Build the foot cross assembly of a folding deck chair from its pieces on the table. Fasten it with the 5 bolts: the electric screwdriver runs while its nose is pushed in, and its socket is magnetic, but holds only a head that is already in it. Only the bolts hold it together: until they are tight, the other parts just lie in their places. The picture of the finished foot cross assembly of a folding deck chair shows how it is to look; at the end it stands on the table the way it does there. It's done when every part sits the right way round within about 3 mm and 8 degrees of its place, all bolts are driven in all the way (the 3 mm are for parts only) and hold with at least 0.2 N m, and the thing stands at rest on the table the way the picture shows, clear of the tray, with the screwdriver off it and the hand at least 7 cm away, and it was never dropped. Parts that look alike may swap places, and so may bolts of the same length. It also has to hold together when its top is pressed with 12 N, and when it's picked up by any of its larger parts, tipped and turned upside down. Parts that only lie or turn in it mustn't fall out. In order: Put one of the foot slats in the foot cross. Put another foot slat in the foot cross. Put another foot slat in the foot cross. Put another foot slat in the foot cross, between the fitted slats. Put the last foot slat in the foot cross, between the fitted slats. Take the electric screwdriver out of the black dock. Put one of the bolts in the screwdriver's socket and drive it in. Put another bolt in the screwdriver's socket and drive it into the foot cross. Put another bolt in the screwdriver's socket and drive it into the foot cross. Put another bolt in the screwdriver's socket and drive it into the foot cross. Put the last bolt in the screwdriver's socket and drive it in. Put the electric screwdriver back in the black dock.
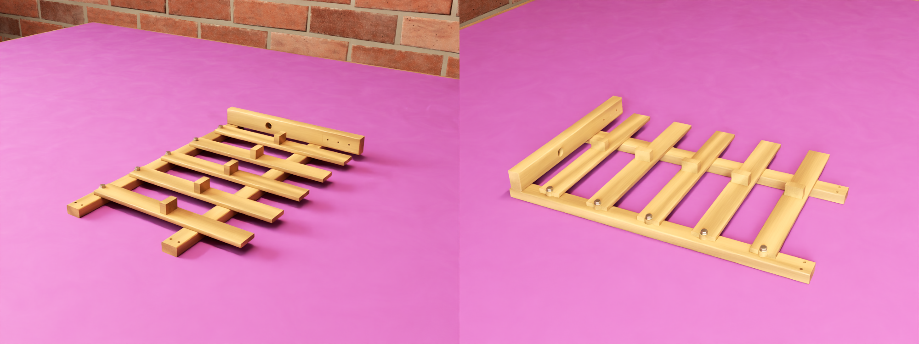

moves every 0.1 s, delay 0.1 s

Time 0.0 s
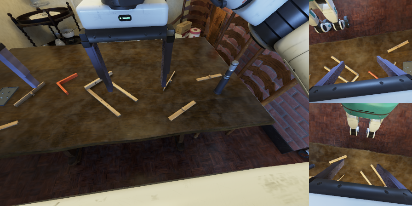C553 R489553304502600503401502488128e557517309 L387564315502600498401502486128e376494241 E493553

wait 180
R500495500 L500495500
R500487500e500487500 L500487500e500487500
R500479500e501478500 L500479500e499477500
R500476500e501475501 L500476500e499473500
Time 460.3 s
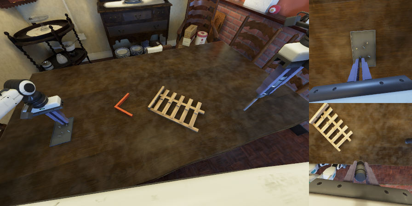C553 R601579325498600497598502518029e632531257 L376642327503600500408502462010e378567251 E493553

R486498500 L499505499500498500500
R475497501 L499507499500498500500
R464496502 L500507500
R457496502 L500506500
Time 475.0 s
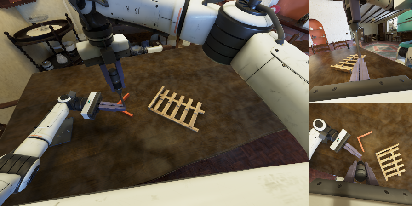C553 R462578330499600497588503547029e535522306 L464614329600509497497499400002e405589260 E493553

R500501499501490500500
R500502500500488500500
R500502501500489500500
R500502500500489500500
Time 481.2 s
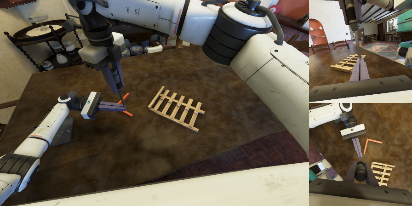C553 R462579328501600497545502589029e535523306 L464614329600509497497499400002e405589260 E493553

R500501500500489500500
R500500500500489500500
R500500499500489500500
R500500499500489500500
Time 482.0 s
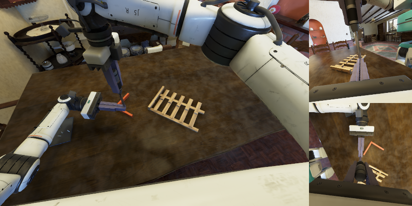C553 R462579328502600497514502599029e534523306 L464614329600509497497499400001e405589260 E493553

R500500500500503500500
hold
hold
hold
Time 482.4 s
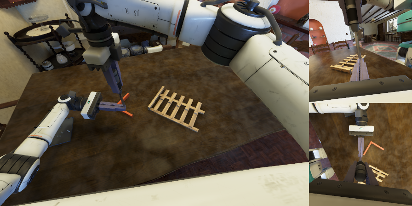C553 R462579328502600498517502599029e535523306 L464614329600509497497499400001e405589260 E493553

hold
hold
hold
hold
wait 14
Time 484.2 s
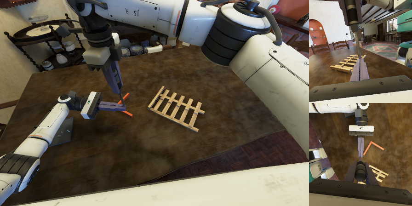C553 R462579328502600498517502599029e535523306 L464614329600509497497499400001e405589260 E493553

hold
hold
hold
hold
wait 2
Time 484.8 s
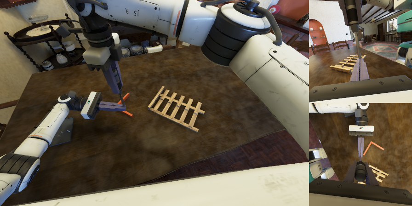C553 R462579328502600498517502599029e535523306 L464614329600509497497499400001e405589260 E493553

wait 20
L500500500500500500514
L500500500500500500511
hold
hold
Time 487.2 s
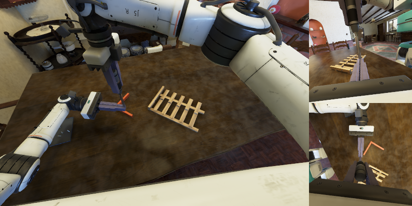C553 R462579328502600498517502599029e535523306 L464614329600509497497498400001e405588260 E493553

hold
hold
R503497499 L495500500
R508493499 L486499500500500501500
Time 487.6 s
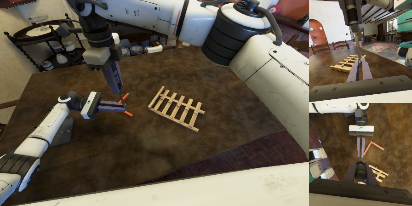C553 R462579328502600498517502599029e535523306 L464614329600509497497498400012e405588260 E493553

R517494498 L475499500502500504500
R529502496 L464502497504501509500
R539508494 L456507494505501516500
R545510494 L451511491507502523500e467482487
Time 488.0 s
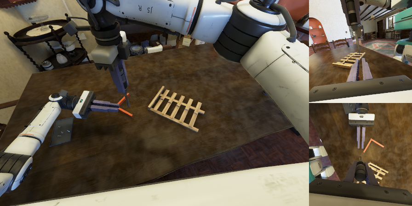C553 R470578327502600498517501599029e544523308 L453614329599515497497501400012e400585260 E493553

R548511494 L448514489508503526500
R548512494 L447514489509504527500
R548512494 L447514489508505528500
R548512495 L445514489508505529500
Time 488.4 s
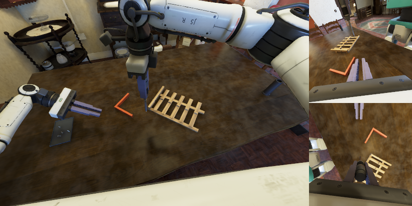C553 R490583324501600499517501599029e566526310 L430619325586551498491512401012e386577253 E493553

R549513495 L444514489507506528500
R549512493 L444512489506507528500
R548511493 L445511490505508528503
R547511494 L445511489505508528500
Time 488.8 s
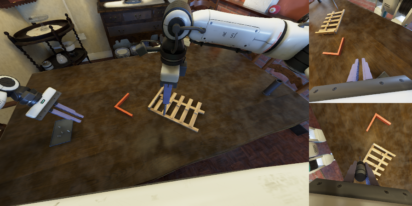C553 R512589321501600498517501599029e587530305 L405625320555583499475515404012e377569246 E493553

R546511495 L446512490504508527500e487484486
R546510495 L449513491503507526495
R542511496 L458516493502506521500
R535514497 L472523495501504514500
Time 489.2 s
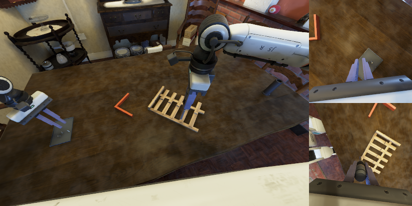C553 R533594319502600498517502599029e606533295 L382630316517599501459508409015e371563241 E493553

R526518498 L485526498500502508505
R517520499 L494522499
R509520499 L499514499
R503517500e501503498 L500506500
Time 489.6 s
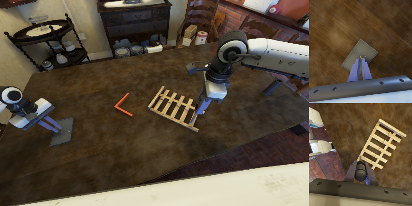C553 R545602318502600498517502599029e615537286 L374640314503600501455502411010e372564240 E493553

R500511500 L500501500
hold
R500500500
hold
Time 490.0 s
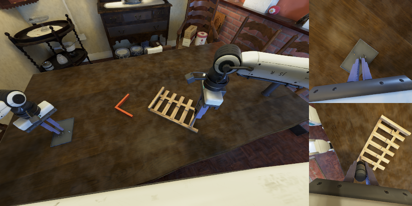C553 R546609318502600498517502599029e615539286 L374643314503600501455502411010e372566240 E493553

hold
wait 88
R500500500 L500501500
L500504501
R501501500 L500507501
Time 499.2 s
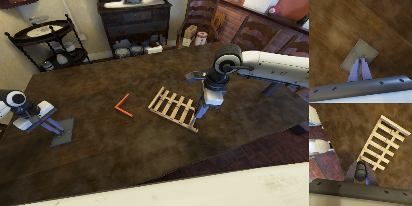C553 R546609318502600498517502599029e615539286 L374643314503600501455502411010e372566240 E493553

R501501500 L500508501
R501502500 L500507501
R500503500 L500505500
R500503500 L500504499
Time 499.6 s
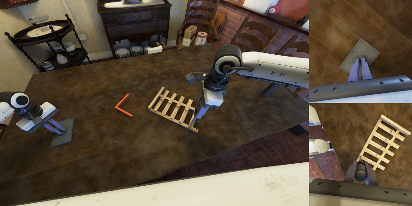C553 R546610318502600498517502599029e615540286 L374646315503600501455502411010e373567240 E493553

R500503499
R500504499 L500501500
L500501500
hold
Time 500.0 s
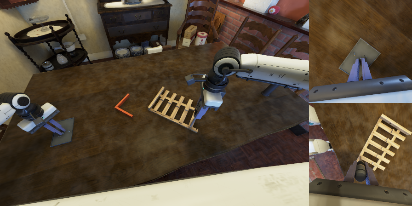C553 R546611318502600498517501599029e615540286 L374647315503600501455502411010e373567241 E493553

L500501500500501500490
hold
hold
hold
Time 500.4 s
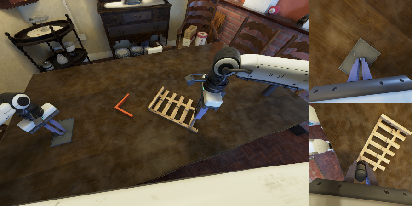C553 R546611318502600498517501599029e615540286 L374647315503600501454502411010e373567241 E493553

hold
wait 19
R500502500
R500501500
R500500500
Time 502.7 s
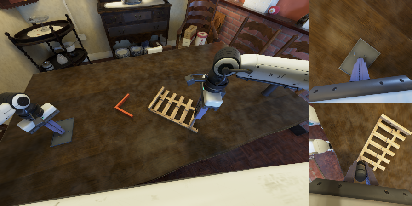C553 R546611318502600498517501599029e615540286 L374647315503600501454502411002e373567241 E493553

R500500500
hold
R500501499
hold
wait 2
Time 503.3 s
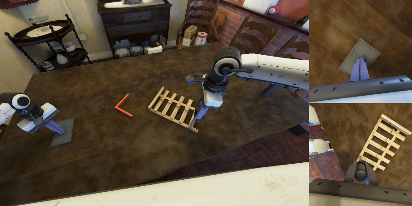C553 R546611318502600498517501599029e615540286 L374647315503600501454502411002e373567240 E493553

R501502500
R501503500
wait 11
R501501501
R501500501
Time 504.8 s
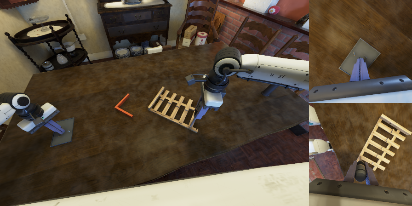C553 R546611318502600498517501599029e615540285 L374647315503600501454502411002e373567241 E493553

R500500500
hold
R500501499
hold
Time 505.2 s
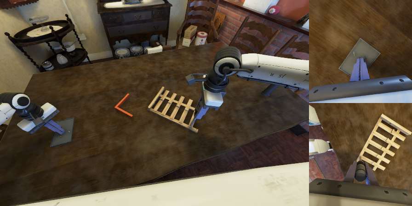C553 R546611318502600498517502599029e615540285 L374647315503600501454502411002e373567240 E493553

R500501499
hold
R501502500
R501503500
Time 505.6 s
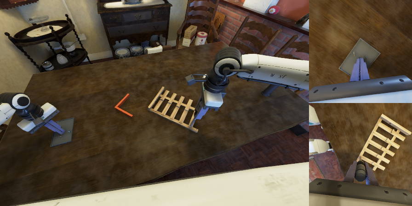C553 R546611318502600499517501599029e615540285 L374647315503600501454502411002e373567240 E493553

hold
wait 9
R500500500
R500498501
R500497501
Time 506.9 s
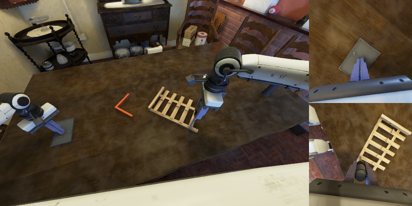C553 R547611318502600498517501599029e616540285 L374647315503600501454502411002e373567241 E493553

R500495501
hold
hold
R500500501
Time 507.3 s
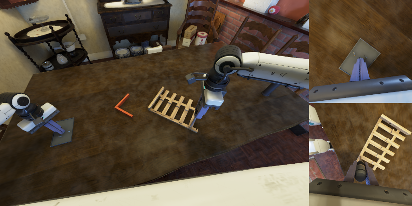C553 R547610318502600498517502599029e615540286 L374647315503600501454502411002e373567240 E493553

R500502500
R500504500
R500504500
R500503500
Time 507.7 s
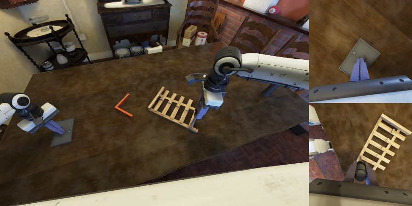C553 R547611318502600498517502599029e615540285 L374647315503600501454502411002e373567240 E493553

hold
hold
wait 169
R500501500
R499498499
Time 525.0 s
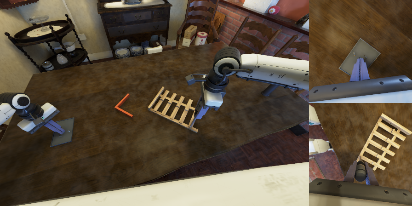C553 R547611318502600498517502599029e615540286 L374647315503600501454502411002e373567241 E493553

R499496499
R499495500
hold
hold
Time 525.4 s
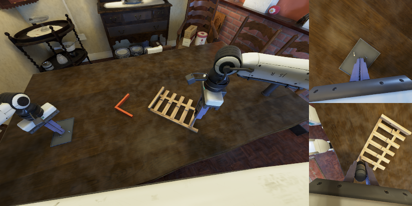C553 R546610318502600498517502599029e615540286 L374647315503600501454502411002e373567240 E493553

R499501500
R499502501
R499504501
R500504500
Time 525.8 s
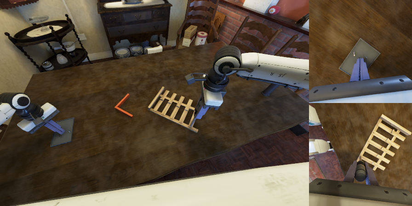C553 R546610318502600498517502599029e615540286 L374647315503600501454502411002e373567240 E493553

R500503499
hold
hold
hold
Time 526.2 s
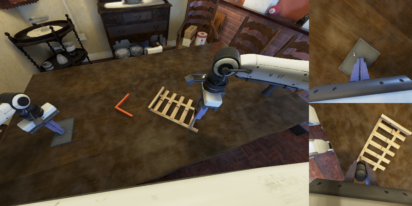C553 R546611318502600498517501599029e615540286 L374647315503600501454502411002e373567241 E493553

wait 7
R500501500
R500498499
R500497499
R500495500
hold
hold
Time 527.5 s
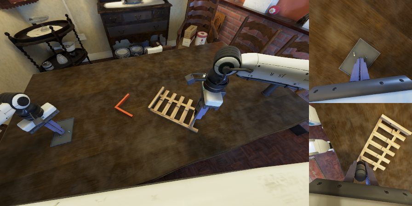C553 R546610318502600498517502599029e615540286 L374647315503600501454502411002e373567240 E493553

R500501500
R500503500
R500504500
R500504501
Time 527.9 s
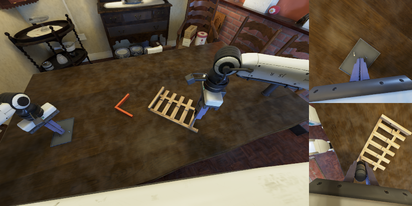C553 R546610318502600498517502599029e615540286 L374647315503600501454502411002e373567240 E493553

hold
R500503500
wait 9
R500501501
R500499501
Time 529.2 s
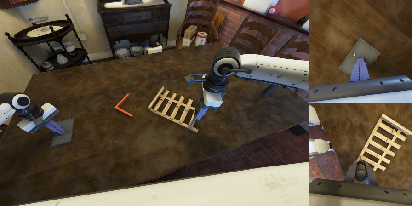C553 R546611318502600498517502599029e615541286 L374647315503600501454502411002e373567241 E493553

hold
hold
R501499501
hold
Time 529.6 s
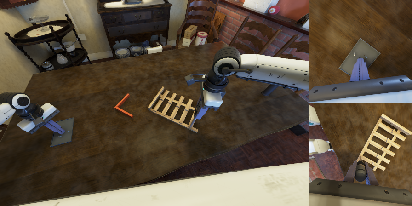C553 R546611318502600498517502599029e615540286 L374647315503600501454502411002e373567240 E493553

hold
R500500501
R500501500
R500502500
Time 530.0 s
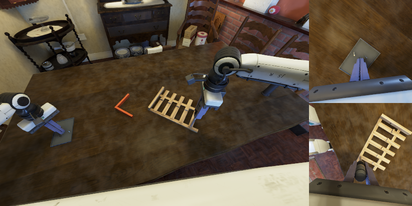C553 R547611318502600498517502599029e615540286 L374647315503600501454502411002e373567240 E493553

hold
R500500500
hold
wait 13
R499501500 L500496500
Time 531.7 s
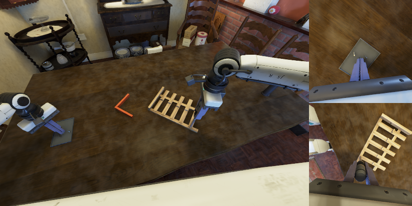C553 R547612318502600498517502599029e615541285 L374647315503600501454502411002e373567240 E493553

R500504500 L500488500
R500505500 L503477501501498499500
R500504500 L510468502502496495500
R500506500 L524469505504493489500
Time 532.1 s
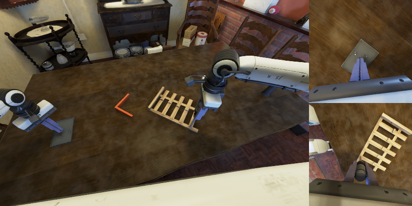C553 R546613318502600498517502599029e615541286 L375640315504600502456504410002e372565240 E493553

R500506500 L541478509507488482500
R500506500 L553486511508485478500
L557489511507484475500
L558490510506484473500
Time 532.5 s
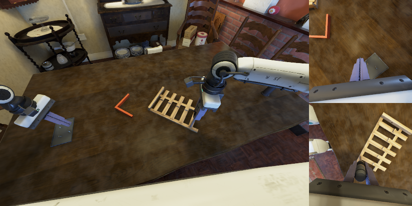C552 R546614318503600498517502599029e615542286 L394631319530594516477523405002e370564235 E493553

L557490510505485473500e501509485
L557489511504486472500
R501505500 L556489512503487471500
L554489511501488471500
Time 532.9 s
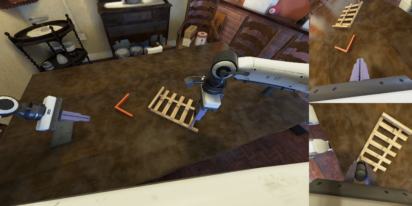C553 R546613318502600498517502599029e615542286 L419626323560574531511531406002e371569229 E493553

L554488511500489471500
L554486510500490471500
R501505500 L554486508499492471500
L550487507498494472500
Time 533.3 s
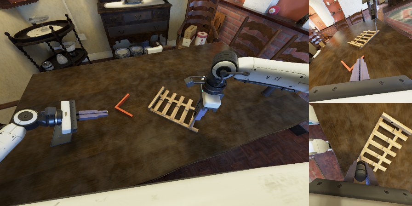C553 R546614318502600498517502599029e615542286 L443620327580542543538519410002e379581226 E493553

L543488507498495475500
R501505500 L534490505498497480500
R500505500 L525492504499499486500
L515495503499499492500
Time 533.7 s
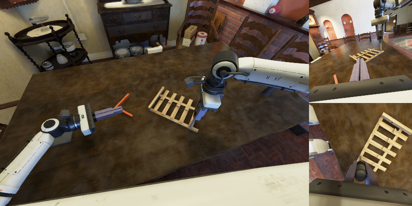C553 R546614318502600498517502599029e615542286 L460615329587514547547501412002e391594225 E493553

R500505500 L506498501
hold
R501505500
R501506500
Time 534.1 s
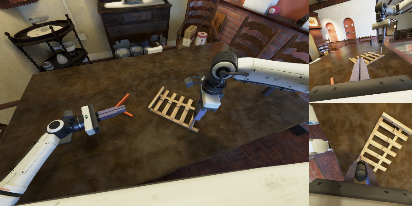C552 R546614318503600498517502599029e615542286 L463614330587510548548498412002e395596225 E493553

hold
hold
R500506500
hold
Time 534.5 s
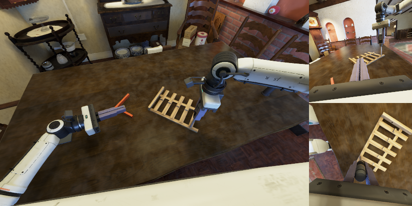C553 R546614318502600498517502599029e615542286 L463614330587510548548498412002e394596225 E493553

R500505500
hold
hold
R501505500
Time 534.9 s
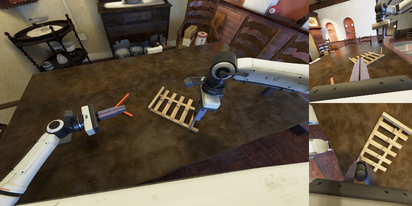C553 R546614318503600498517502599029e615542286 L463614330587510548548498412002e394596225 E493553

hold
hold
R500505500
hold
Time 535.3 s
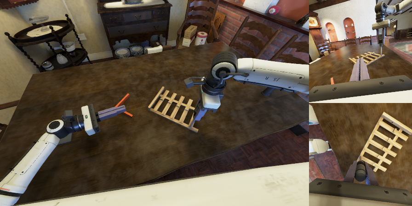C553 R546614318502600498517502599029e615542286 L463614330587510548548498412002e394596225 E493553

hold
hold
hold
hold
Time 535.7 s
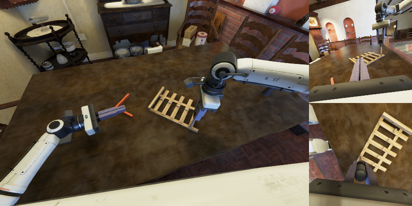C553 R546614318503600498516502599029e615542286 L463614330587510548548498412002e394596225 E493553

hold
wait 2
R500503500
R500500500
R500499500
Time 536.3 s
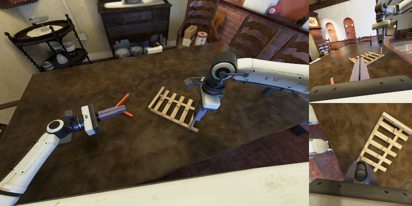C553 R546614318503600498517502599029e615542286 L463614330587510548548498412002e394596225 E493553

hold
R500501500
hold
hold
